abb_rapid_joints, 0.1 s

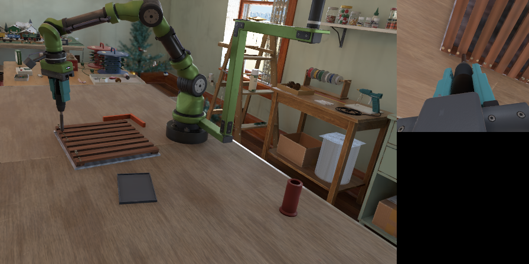R joints -16 35 -38 83 -9 86 96, 450 -94 154, -9 -7 -99, -59 80 0, 31. Camera 584 1042 476, -49 -80 -36, -87 48 11
MoveAbsJ [-16.1,35.4,-38.3,83.0,-8.7,86.1,95.6], vmax, fine, tool0;
g_MoveTo 31.0;

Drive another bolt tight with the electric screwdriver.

MoveAbsJ [-16.2,35.6,-38.3,83.3,-8.6,85.7,95.8], vmax, fine, tool0;
g_MoveTo 0.0;
